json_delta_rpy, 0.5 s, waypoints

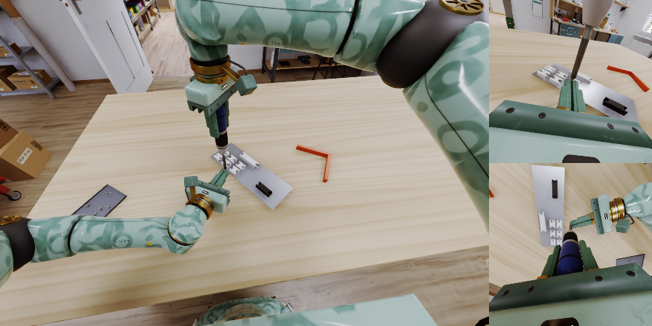R 512 11 250, 1 0 -100, -81 58 -1, 33. L 503 17 72, 86 -46 -21, -47 -88 0, 2. Base. Camera 179 -9 520, 62 -8 -78, -12 -99 0

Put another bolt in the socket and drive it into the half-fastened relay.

{"right": {"position": {"x": 0.0, "y": 0.2, "z": -0.9}, "rotation": {"roll": -0.1, "pitch": 0.1, "yaw": -16.3}, "grip": 0.21}, "left": {"position": {"x": 0.4, "y": -0.9, "z": 1.4}, "rotation": {"roll": -0.1, "pitch": -0.1, "yaw": 0.0}, "grip": 0.00}, "base": {"forward": 0.0, "left": 0.2, "turn_left": 0.0}}
